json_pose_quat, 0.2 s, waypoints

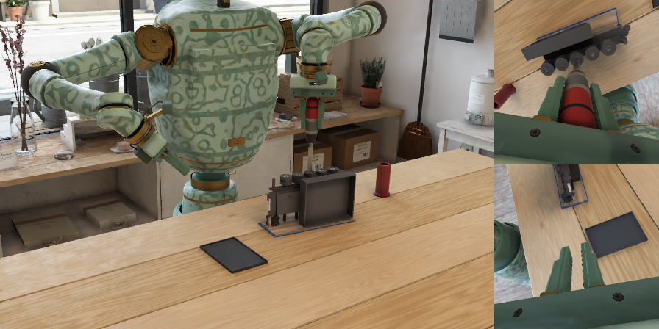R 432 -330 197, 13 69 -71, 98 -18 0, 14. L 468 19 262, 0 1 -100, -65 -76 -1, 31. Base. Camera 1655 -979 680, -78 53 -32, 56 83 1
{"right": {"position": [0.432, -0.330, 0.197], "rotation": [0.243, -0.709, -0.594, -0.292], "gripper": 0.014}, "left": {"position": [0.468, 0.019, 0.262], "rotation": [0.006, -0.939, 0.345, 0.003], "gripper": 0.031}, "base": [0.000, 0.000, 0.000]}

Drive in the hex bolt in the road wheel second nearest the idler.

{"right": {"rotation": [0.242, -0.707, -0.595, -0.296]}, "left": {"position": [0.469, 0.019, 0.256], "rotation": [0.006, -0.939, 0.345, 0.002], "gripper": 0.000}, "base": [0.000, 0.000, 0.001]}
